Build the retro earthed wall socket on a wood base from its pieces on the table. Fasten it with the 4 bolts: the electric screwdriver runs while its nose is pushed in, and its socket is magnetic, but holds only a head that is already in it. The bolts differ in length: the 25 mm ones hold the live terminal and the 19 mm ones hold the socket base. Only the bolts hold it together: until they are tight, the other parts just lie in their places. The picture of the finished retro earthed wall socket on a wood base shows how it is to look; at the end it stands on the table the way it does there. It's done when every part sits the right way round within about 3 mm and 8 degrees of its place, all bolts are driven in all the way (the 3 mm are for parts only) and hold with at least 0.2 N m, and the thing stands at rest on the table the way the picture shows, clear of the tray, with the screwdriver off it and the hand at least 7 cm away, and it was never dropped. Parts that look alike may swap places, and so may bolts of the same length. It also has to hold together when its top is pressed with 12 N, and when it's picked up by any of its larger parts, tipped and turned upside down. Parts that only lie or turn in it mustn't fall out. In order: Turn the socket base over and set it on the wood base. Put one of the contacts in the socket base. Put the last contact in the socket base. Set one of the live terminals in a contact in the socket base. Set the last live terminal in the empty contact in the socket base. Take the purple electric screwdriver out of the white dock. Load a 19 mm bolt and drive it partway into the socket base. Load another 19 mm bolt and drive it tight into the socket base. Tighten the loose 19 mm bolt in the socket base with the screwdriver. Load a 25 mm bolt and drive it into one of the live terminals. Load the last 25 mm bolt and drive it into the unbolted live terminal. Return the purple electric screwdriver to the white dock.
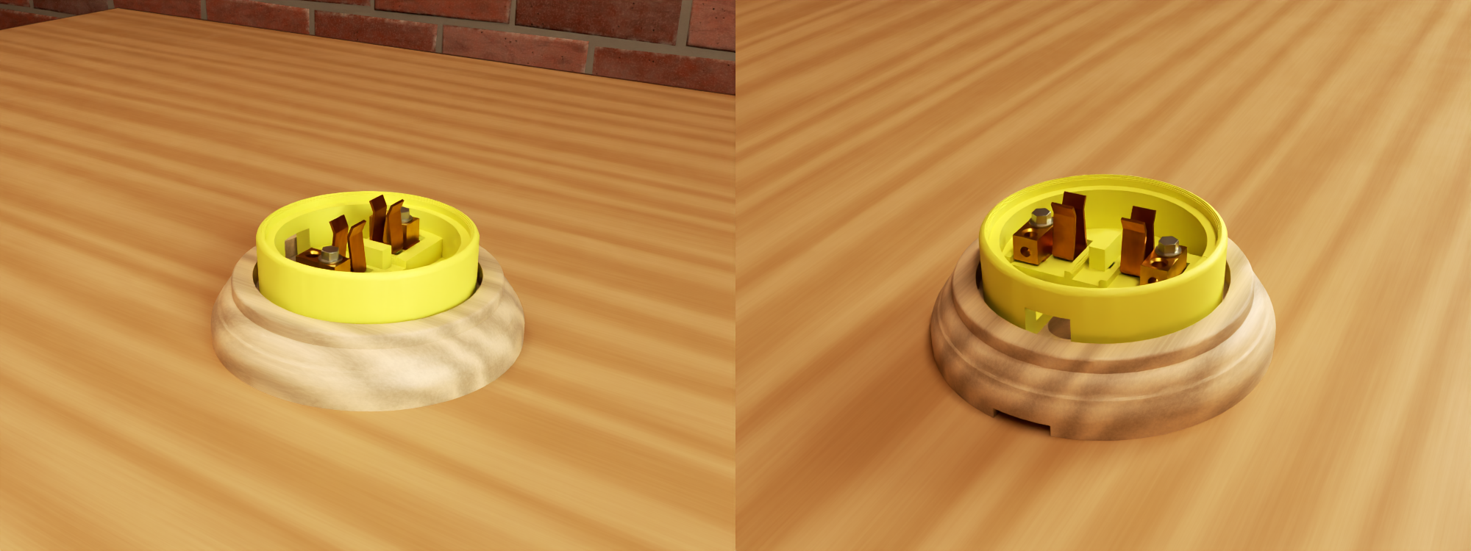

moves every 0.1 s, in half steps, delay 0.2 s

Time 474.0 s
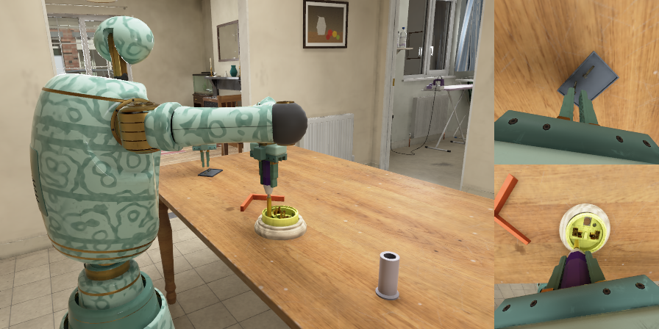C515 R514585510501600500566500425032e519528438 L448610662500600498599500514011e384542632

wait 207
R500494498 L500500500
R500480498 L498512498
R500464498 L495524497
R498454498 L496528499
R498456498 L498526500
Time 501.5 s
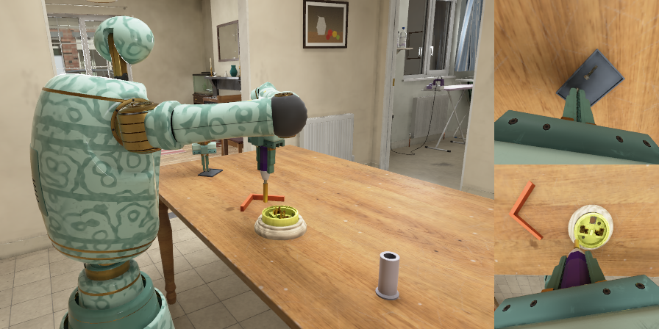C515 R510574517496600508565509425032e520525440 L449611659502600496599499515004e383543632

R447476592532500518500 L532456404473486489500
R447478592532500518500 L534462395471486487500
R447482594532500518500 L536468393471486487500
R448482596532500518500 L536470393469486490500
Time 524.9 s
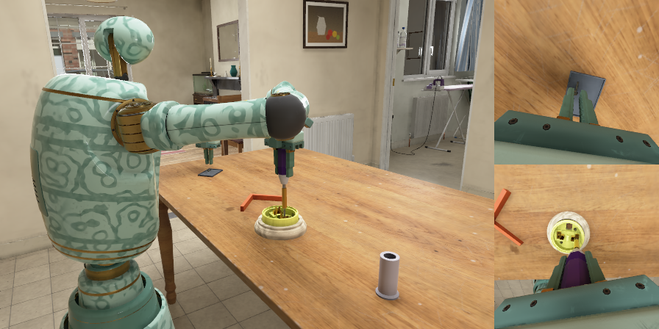C515 R524575500501600500566499424032e517523428 L451610673500600499593500464011e394546630

hold
hold
hold
hold
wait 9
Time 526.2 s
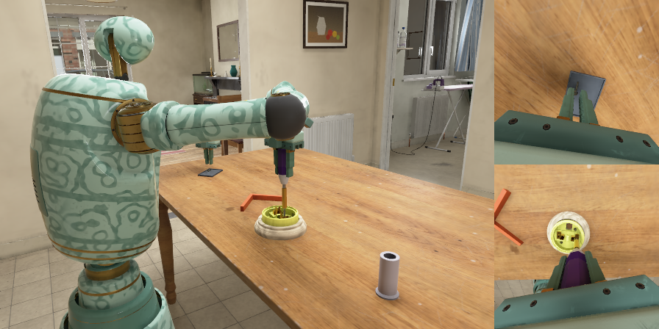C515 R524575500501600500566499424032e517523428 L451610673500600499593500464011e394546630

hold
hold
hold
hold
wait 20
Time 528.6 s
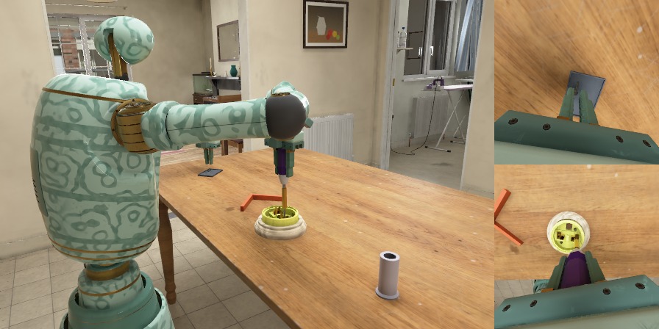C515 R524575500501600500566499424032e517523428 L451610673500600499593500464011e394546630

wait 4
R498498498
R498502498
R498504498
R498506498
R500504498
hold
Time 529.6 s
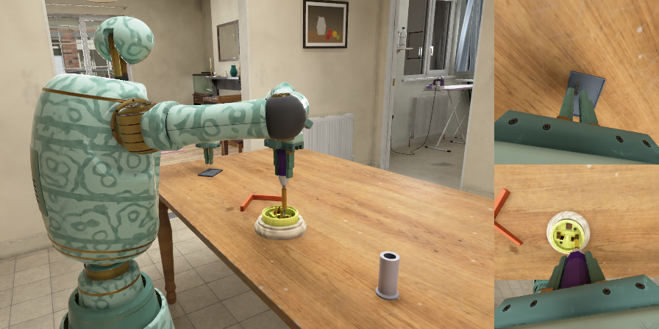C515 R524576500501600500565499424032e517523428 L451610673500600499593500464011e394546630

hold
hold
hold
hold
hold
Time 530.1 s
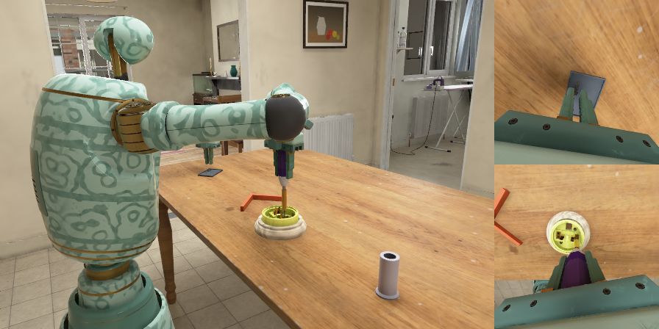C515 R524576500501600500566499424032e517523427 L451610673500600499593500464011e394546630

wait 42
R498496498
R496494499
hold
hold
R498500500
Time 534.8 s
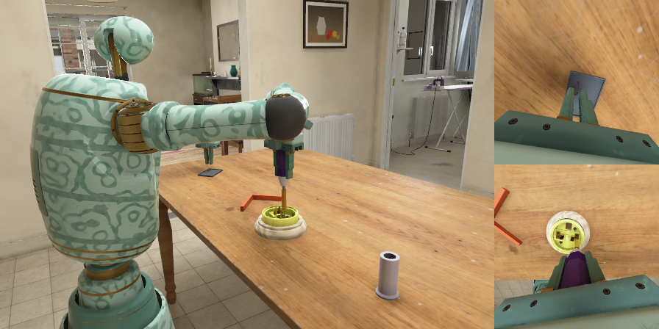C515 R524576500501600500566499424032e517523427 L451610673500600499593500464011e394546630

R500504500
hold
R500500498
hold
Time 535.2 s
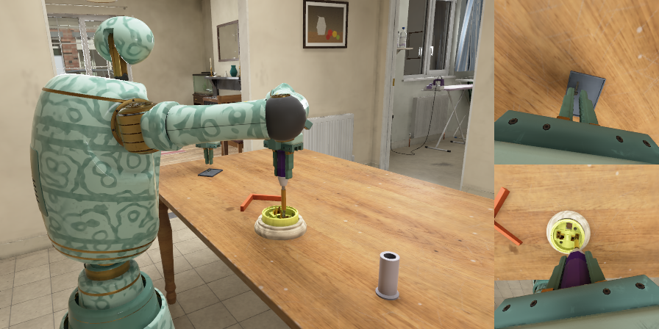C515 R524576500501600500566499424032e517524428 L451610673500600499593500464011e394546630

hold
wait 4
R500500500
R500504498
R502506498
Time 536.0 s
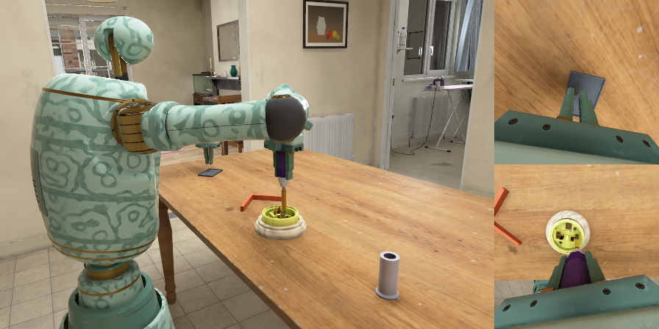C515 R524576500501600500566499424032e517524427 L451610673500600499593500464011e394546630

R502506500
R500502500
hold
hold
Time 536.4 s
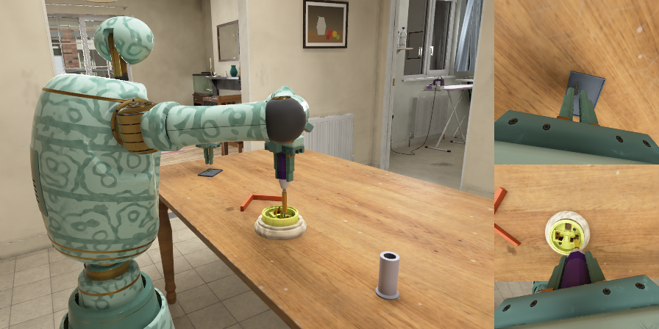C515 R524578500501600500566499424032e517525427 L451610673500600499593500464011e394546630

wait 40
R498500500
R498502498
R498504498
R498504498
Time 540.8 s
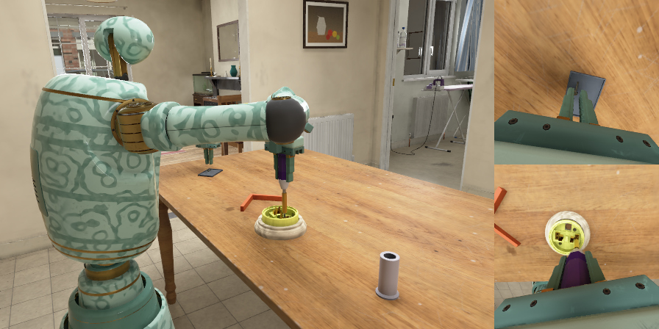C515 R524579500501600500566499424032e517525427 L451610673500600499593500464011e394546630

R498504500
R500504500
R500506498
R498506498
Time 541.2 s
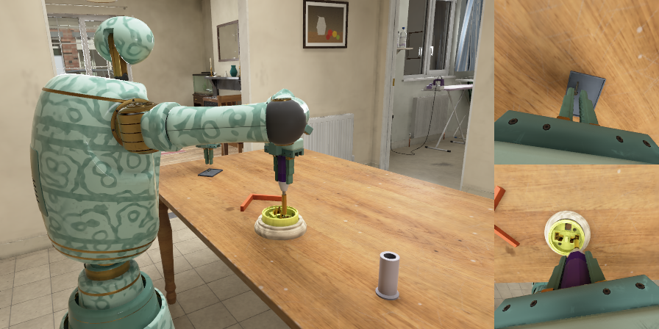C515 R524580500501600500566499424032e517525427 L451610673500600499593500464011e394546630

R498506498
R500506498498500500500
R500506498
hold
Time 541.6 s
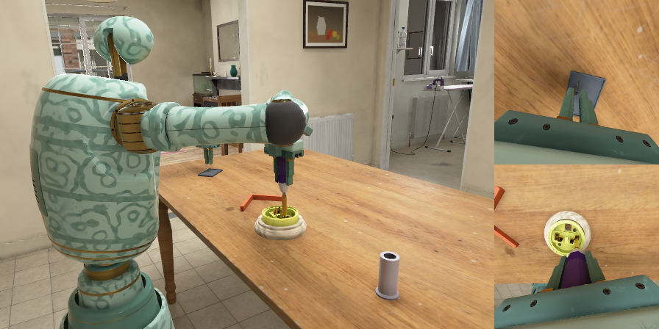C515 R524581500502600500566499424032e517526427 L451610673500600499593500464011e394546630

R498506498 L500498500
hold
hold
R500506498
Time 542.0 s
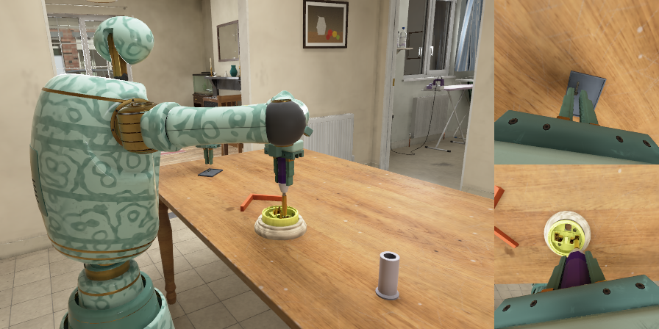C515 R524581500502600500565499424032e517526427 L451610673500600499593500464011e395546630

hold
R500506498
hold
R500506498
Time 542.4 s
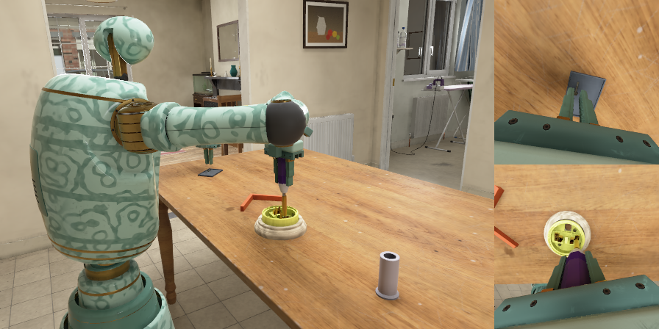C515 R524581500501600500566499425032e517526427 L451610673500600499593500464011e395546630

hold
R498506498
R498506498
hold
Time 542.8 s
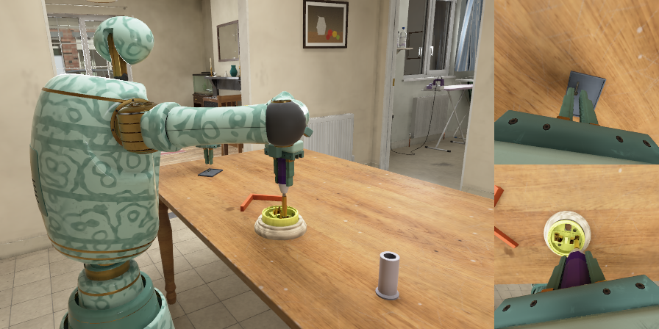C515 R524581500501600500566499424032e517526427 L451610673500600499593500464011e395546630

R500506498
hold
R500506498
hold
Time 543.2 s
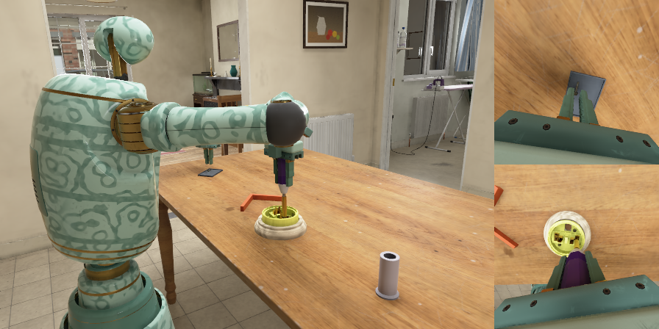C515 R524582500502600500566499424032e517526428 L451610673500600499593500464011e395546630

R500506498
hold
R498508498
hold
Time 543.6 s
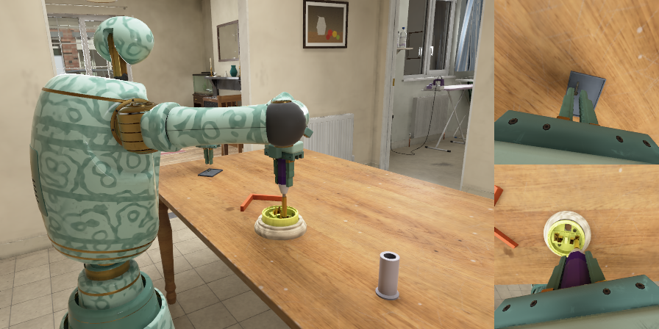C515 R524582500501600500566499424032e517526428 L451610673500600499593500464011e395546630

hold
hold
R500506498
hold
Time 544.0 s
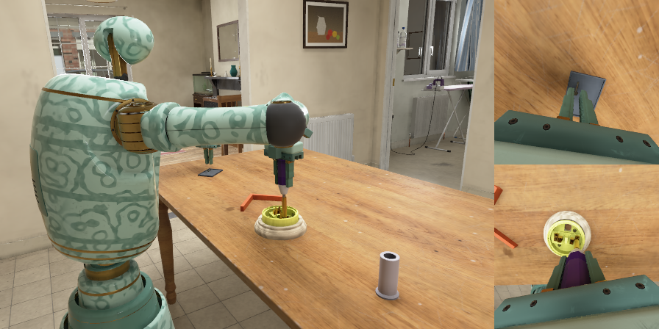C515 R524582500502600500566499424032e517526428 L451610673500600499593500464011e395546630

hold
R500506498
hold
R500508498
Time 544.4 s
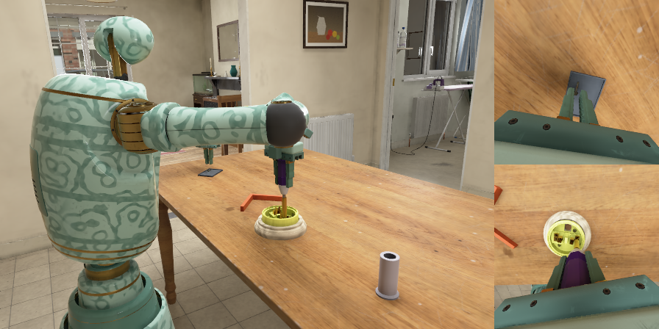C515 R524582500501600500566499424032e517527428 L451610673500600499593500464011e395546630

hold
hold
hold
R498506498
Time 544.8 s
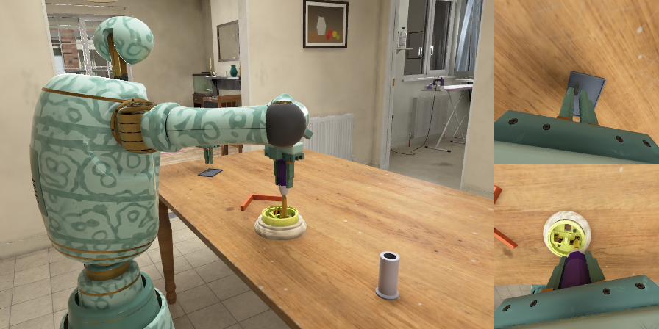C515 R524583500501600500566499425032e517527428 L451610673500600499593500464011e395546630

hold
hold
hold
hold
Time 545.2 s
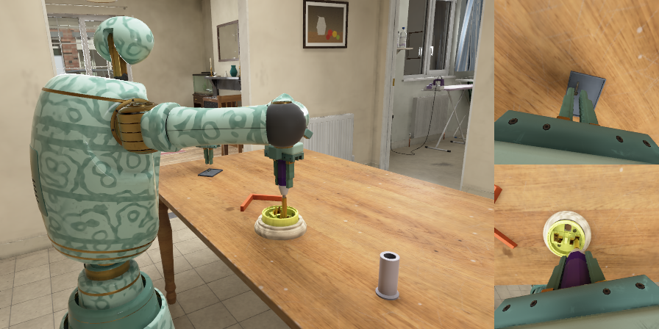C515 R524583500502600500566499425032e517527428 L451610673500600499593500464011e395546630

hold
Re500530498
hold
hold
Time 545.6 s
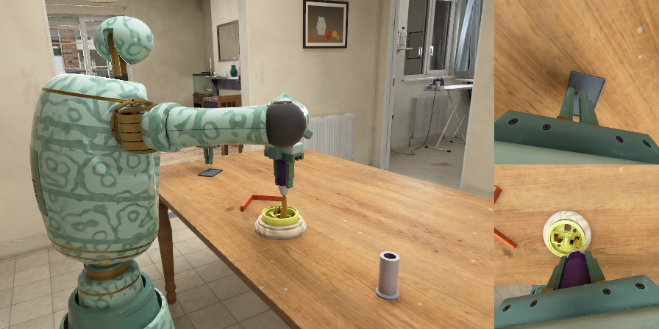C515 R524583500502600500566499424032e517527428 L451610673500600499593500464011e395546630

hold
R500502498
R500496498
R502494498500496500500
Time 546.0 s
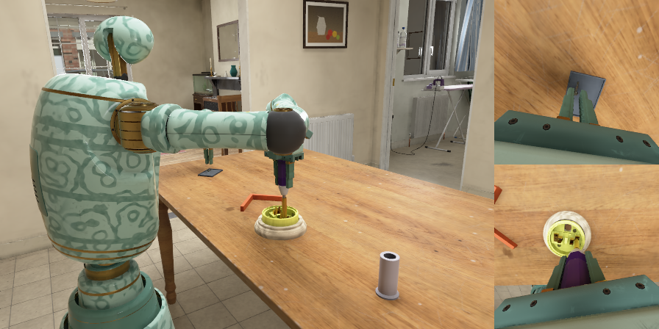C515 R524583500502600500565499424032e517530428 L451609673500600499593500464011e395546630

R500496498500494500500
R500492498
R500488498
R500486498
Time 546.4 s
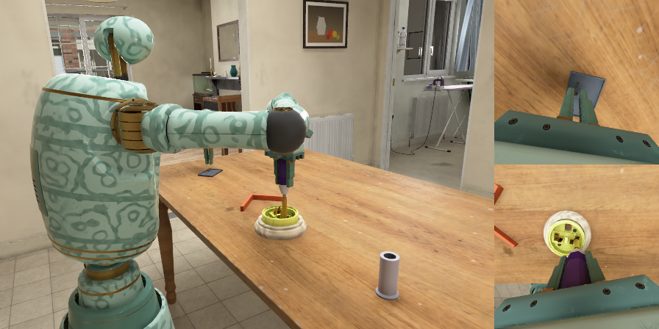C515 R524582500501600500567500426032e517530427 L451610673500600499593500464011e395546630

R500488498
R498492500500498500500
hold
hold
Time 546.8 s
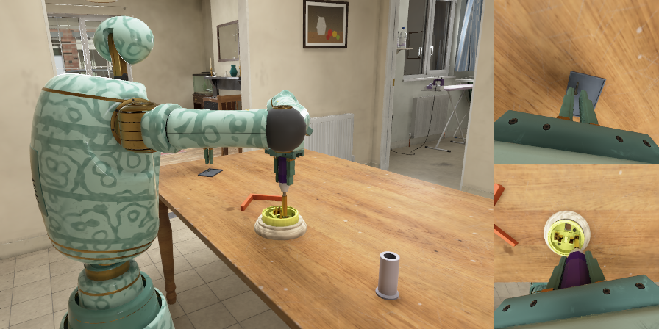C515 R524580499501600500568499426032e517529427 L451609673500600499593500464011e395546630

hold
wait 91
R500494498 L500506498
R498486498 L500518498500498500500
R498480500 L500528498
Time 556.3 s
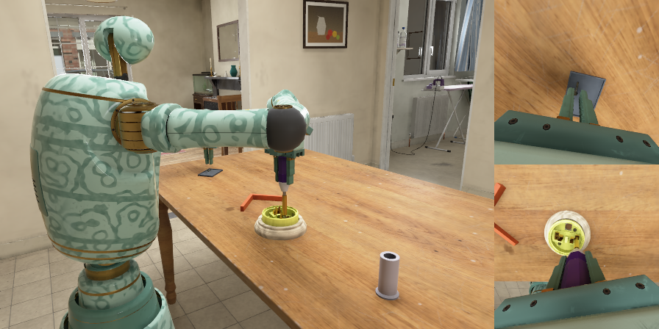C515 R524580500501600500568499427032e517529427 L451610673500600499593500464011e395546630

R498478500 L498532498
R498482500 L498528498
R498488500 L498520500
L498514500
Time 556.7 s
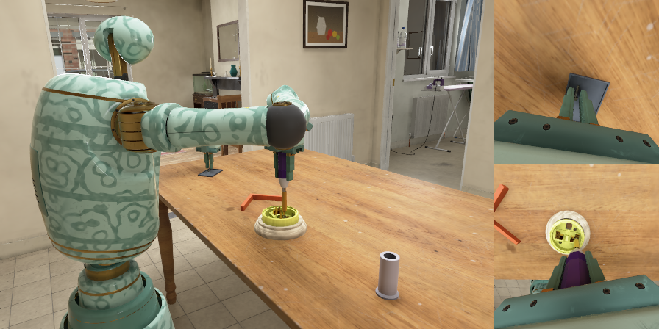C515 R524577500501600500568499427032e517527427 L451616673500600499593500464011e396549629

R500496498
hold
L500498498
L500498498500500500489
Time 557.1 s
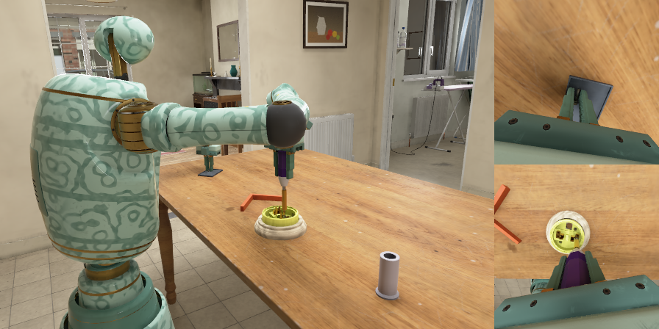C515 R524576500501600500568499427032e517527428 L451618673500600499593500464011e397549629

hold
hold
hold
hold
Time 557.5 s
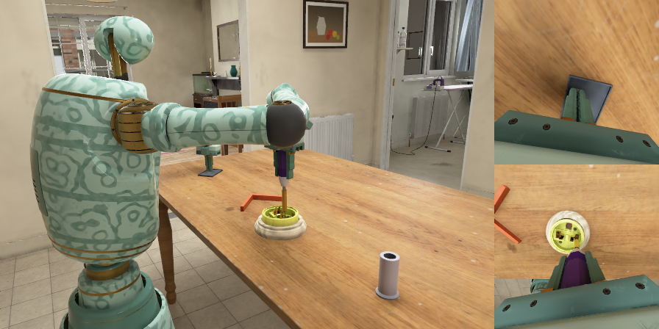C515 R524576500501600500568499427032e517527427 L451618673499600499593500464004e397549629

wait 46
R494496509502500502500 L500488500
R484492524505500503500 L500474500
R470486545511500506500 L504458481495494497500e482476510
R456480564518500511500 L511450453489486494500
R447478580523500514500 L518448427482480493500
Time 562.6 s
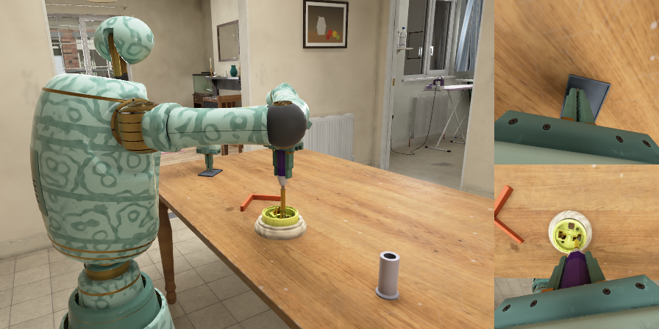C515 R522575503499600502568502427032e518527430 L451615673500600499594500465004e395547630

R444478587525500513500 L525452409478474492500
R443480591525500513500 L527460399474472491500
R441482593527500515500 L526468395472472491500
R441482593527500515500 L524472393470472494500
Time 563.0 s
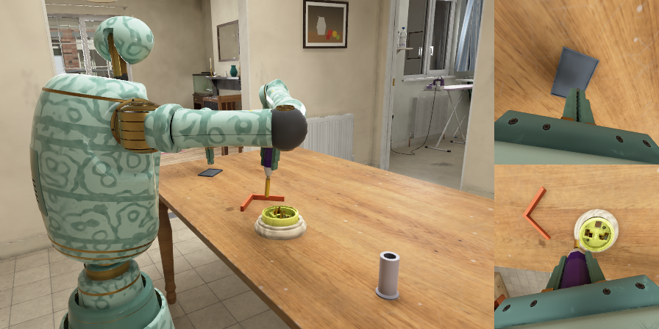C515 R512571520490598518567520428032e520532440 L456605657507599488598491481004e388543632

R441484593527500515500 L525474391471472496500
R439486594527500515500 L527476391471470496500
R441490593525500515500 L530478392469472496500
R444496589525500513500 L530480392469472496500
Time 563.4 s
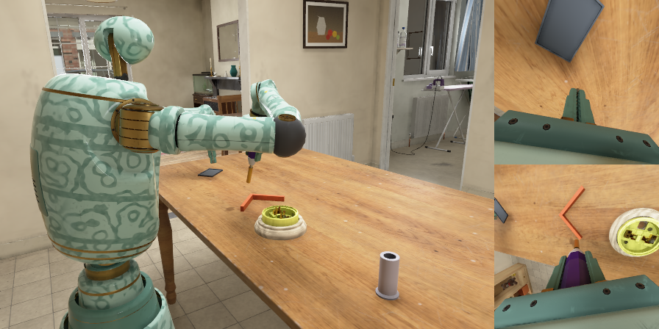C515 R499569539480591535564539434032e520539452 L461599636515594471599485503004e384542632

R449500583523500512500 L529482390467472498500
R461508563516500507500 L529484390467472498500
R475516540 L529486390467474498500
R487516517 L530490392467476500500e508510498
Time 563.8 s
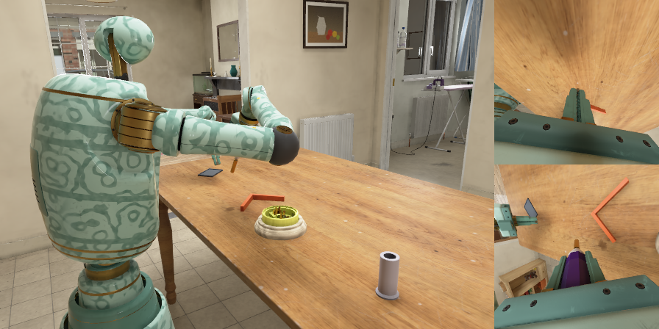C515 R488568557472582549560555442032e517547463 L468595614524586455596486526004e383544632

R495506505 L528494395466476503500
L527502401468478502500
L524512407472480502500
L521520429480486500500
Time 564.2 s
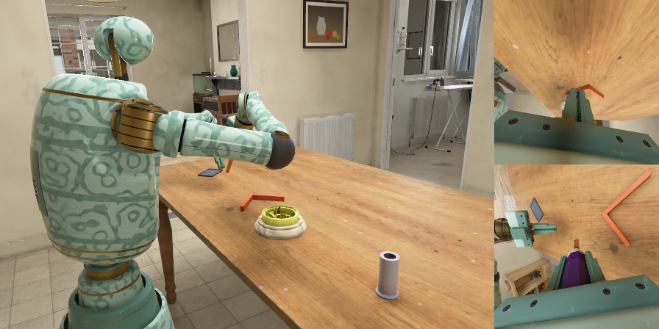C515 R486571560472582550559556442032e517548465 L474594593533575442589495545004e385547631

L515522452490494500500
L509518476
hold
R500498498
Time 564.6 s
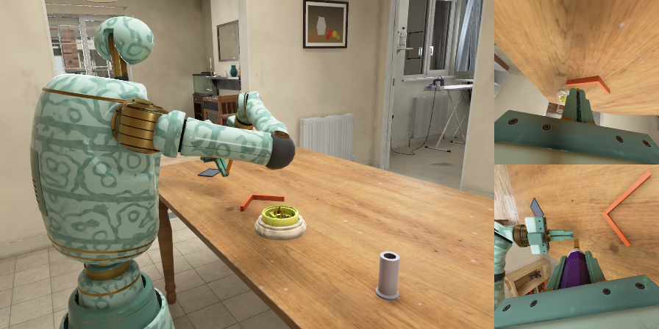C515 R486571560472582550559556442032e517548465 L478598580537568436586502552004e388551630

hold
hold
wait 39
R501504506505502503500
R505512513507502505500
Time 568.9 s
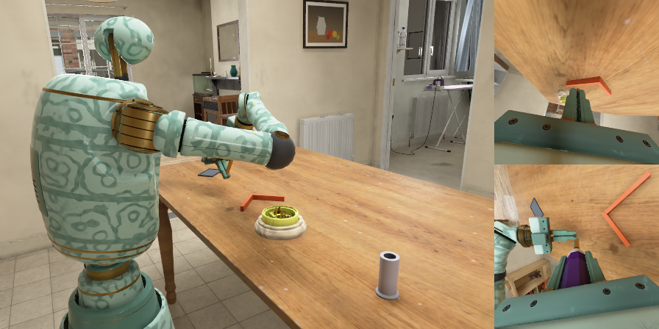C515 R486571560472582550559556442032e517548465 L479598580537568437586501552004e389551630

R505516515509500504500
R503514514
R500510510
R497506507502500500500
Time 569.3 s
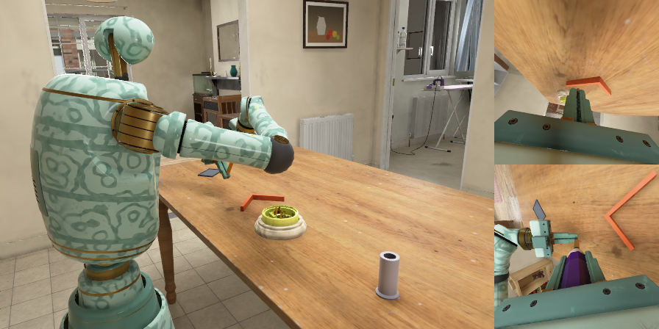C515 R487574563470578554558560445032e516553465 L479598580537568437586502552004e389552630

R496504503511476484500
R496500501524442458500
R496498501531420443500 L500496498
R498498500535412438500
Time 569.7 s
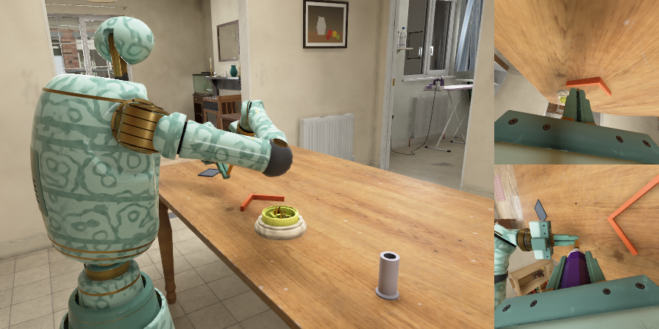C515 R487576564470578555568558456032e516552465 L478599580537568437586502552004e389551630

R498498500535412438500
R498500498535414438500
R498498498526438456500
R500500500
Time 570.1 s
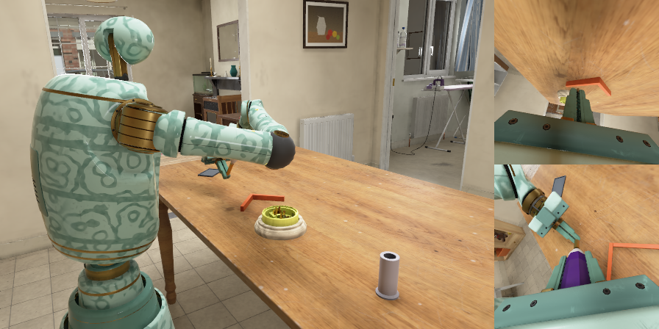C515 R487576564470578555595523520032e517546465 L478599580537568437586501552004e389551630

R500500500493518514500
R498500500477558539500
R498500500469582557500
R496500501466590564500
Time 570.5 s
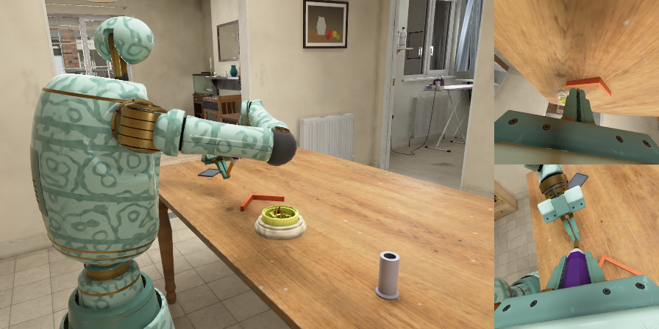C515 R487576564470578555594516529032e517547465 L478599580537568437586502552004e389551630

R498500500466590564500
R498500500465588562500
R498500500476564545500
R498498500488528521500
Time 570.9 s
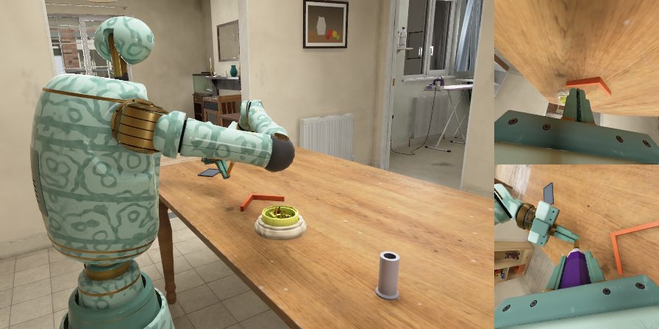C515 R487576564470578555581551471032e516550465 L478598580537568437586501552004e389551630

R498496500497506505500
hold
hold
hold
